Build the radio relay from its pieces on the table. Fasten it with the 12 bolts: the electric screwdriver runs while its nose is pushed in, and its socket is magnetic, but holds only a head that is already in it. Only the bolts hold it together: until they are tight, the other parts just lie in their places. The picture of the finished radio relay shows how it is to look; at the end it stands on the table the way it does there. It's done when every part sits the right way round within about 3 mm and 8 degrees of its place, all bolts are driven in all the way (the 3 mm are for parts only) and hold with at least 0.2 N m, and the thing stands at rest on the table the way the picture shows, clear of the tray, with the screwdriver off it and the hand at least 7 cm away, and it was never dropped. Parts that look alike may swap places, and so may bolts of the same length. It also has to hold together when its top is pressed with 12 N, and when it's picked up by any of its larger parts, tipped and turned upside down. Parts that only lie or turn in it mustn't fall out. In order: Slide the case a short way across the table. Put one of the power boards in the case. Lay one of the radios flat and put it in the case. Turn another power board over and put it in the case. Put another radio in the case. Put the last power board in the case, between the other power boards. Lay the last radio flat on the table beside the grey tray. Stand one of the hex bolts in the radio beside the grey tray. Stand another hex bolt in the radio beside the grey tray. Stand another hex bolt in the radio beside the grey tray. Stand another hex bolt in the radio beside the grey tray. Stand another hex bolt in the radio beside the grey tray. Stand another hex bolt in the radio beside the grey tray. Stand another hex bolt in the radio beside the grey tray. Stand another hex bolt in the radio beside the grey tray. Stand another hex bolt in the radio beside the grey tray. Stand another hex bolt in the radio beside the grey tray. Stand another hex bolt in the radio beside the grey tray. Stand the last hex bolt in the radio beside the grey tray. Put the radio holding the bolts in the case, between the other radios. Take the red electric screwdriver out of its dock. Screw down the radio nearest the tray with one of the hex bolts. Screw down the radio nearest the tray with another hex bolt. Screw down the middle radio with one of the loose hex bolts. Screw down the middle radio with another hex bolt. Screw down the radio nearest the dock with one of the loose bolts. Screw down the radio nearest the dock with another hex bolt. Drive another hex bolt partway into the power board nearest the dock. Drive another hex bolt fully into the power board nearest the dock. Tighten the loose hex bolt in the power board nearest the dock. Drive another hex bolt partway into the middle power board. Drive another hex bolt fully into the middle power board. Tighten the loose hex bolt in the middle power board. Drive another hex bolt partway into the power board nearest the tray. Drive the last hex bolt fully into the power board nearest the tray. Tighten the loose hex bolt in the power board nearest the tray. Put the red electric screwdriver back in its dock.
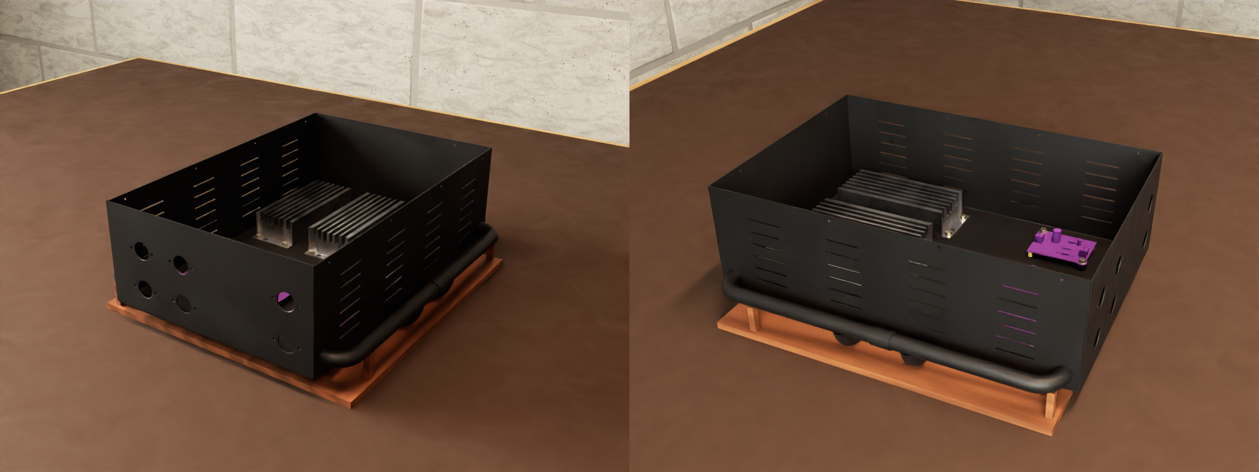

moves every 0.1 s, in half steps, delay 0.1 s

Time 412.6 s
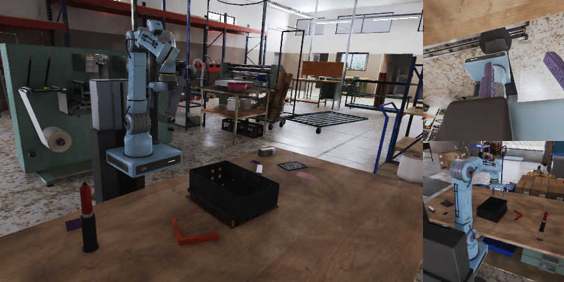C517 R455548533500600500430500428072e408482598

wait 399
R502502500500502500460
R504508501500506500460
R510516500500514500460
R518524500500522500469
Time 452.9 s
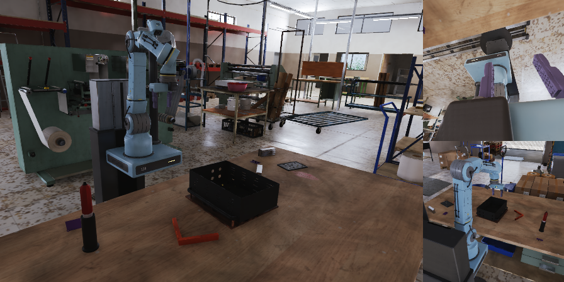C517 R455549533500600500428500431050e408482598

R525530499500528500500
R529534498500532500500
R531538496500536500500
R533540496500536500500
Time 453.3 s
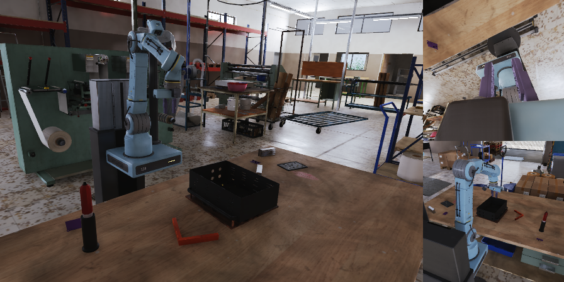C517 R461556532500600500414500449026e412483594

R531538496500536500500
R531538496500536500500
R531540498500536500500
R531540500500536500500
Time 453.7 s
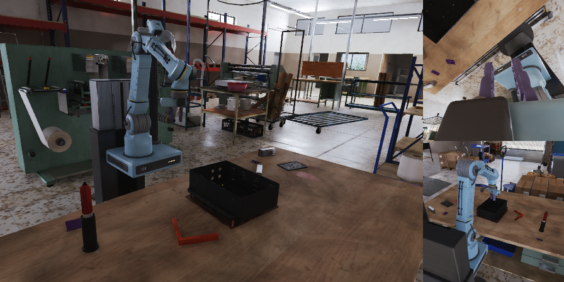C517 R468565531499600500403500474026e417484589

R529538500498536500500
R531540498500536500500
R529538498500536500500
R529540498500538500500
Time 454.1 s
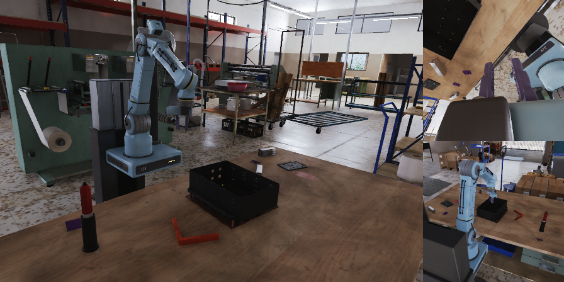C517 R475574531499600500400499502026e423486584

R529538498500536498500
R531538496500536498500
R531540496500536500500
R531542498500536500500
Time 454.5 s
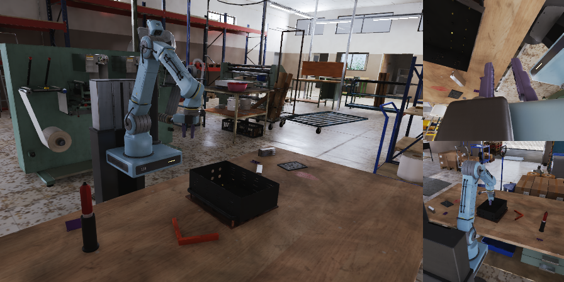C517 R481582530500600500404500529026e431489580

R531540498498536500500
R531538498498536500500
R531538500500536500500
R531538500500536500500
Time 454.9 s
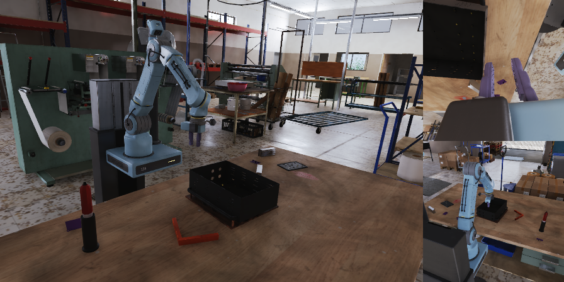C517 R488591530500600500416500555026e439492577

R529536500500534500500
R527534497500532500500
R521526496500524500500
R515518499500516498500
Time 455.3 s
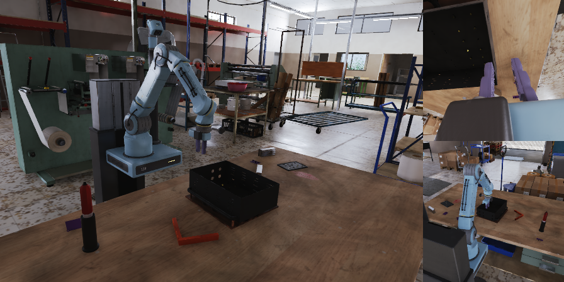C517 R494599530499600500432499574026e448497575

R506510499500508498500
R502504500500504500500
hold
hold
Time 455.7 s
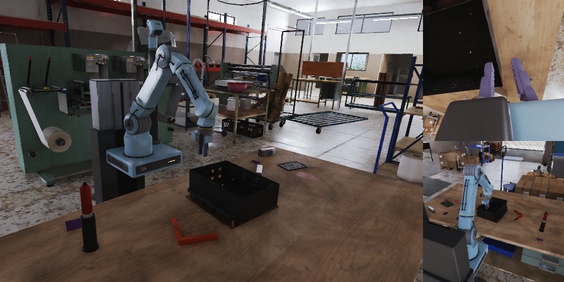C517 R496601530500600500437500577026e450498574

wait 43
R500502500
R504508501
R506518501
R512532500
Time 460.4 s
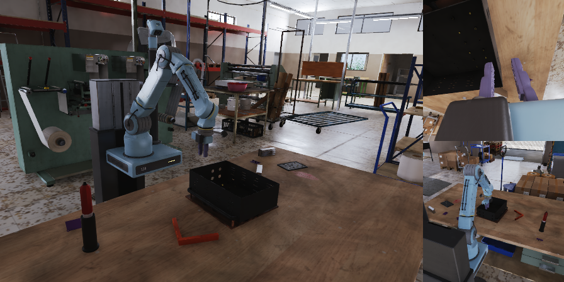C517 R496602530500600500437500577026e451499574

R516544499
R514548501
R508544502
R500536502
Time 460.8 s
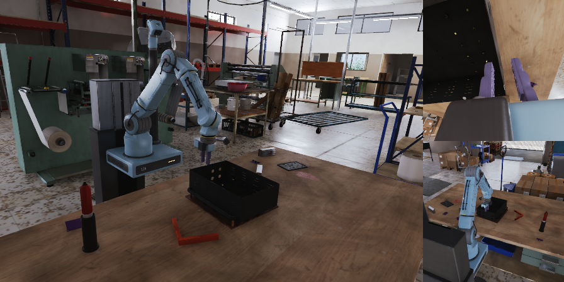C517 R499611530500600500437500577026e456503571

R497530504
R495520507
R495512507500500500474
hold
